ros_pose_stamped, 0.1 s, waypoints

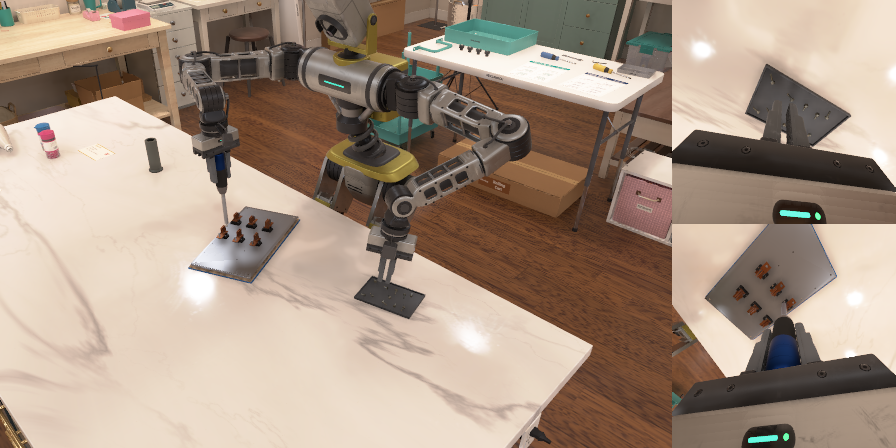R 462 -83 971, 0 1 -100, 100 -5 0, 31. L 337 371 802, 15 -5 -99, -46 88 -11, 8. Base. Camera 1246 1035 1683, -62 -56 -54, -67 74 0
right_pose: {position: {x: 0.4623, y: -0.0831, z: 0.9713}, orientation: {x: -0.726, y: -0.688, z: -0.003, w: 0.002}}
right_gripper: {position: 0.0310}
left_pose: {position: {x: 0.3372, y: 0.3709, z: 0.8020}, orientation: {x: -0.238, y: 0.968, z: -0.042, w: 0.066}}
left_gripper: {position: 0.0085}
base: {forward: 0.0000, left: 0.0000, turn_left: 0.000}

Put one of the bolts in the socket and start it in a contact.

right_pose: {position: {x: 0.4639, y: -0.0866, z: 0.9562}, orientation: {x: -0.727, y: -0.687, z: -0.003, w: -0.001}}
right_gripper: {position: 0.0000}
left_pose: {position: {x: 0.3351, y: 0.3984, z: 0.7966}, orientation: {x: -0.176, y: 0.974, z: 0.017, w: 0.142}}
left_gripper: {position: 0.0092}
base: {forward: 0.0000, left: -0.0001, turn_left: 0.000}
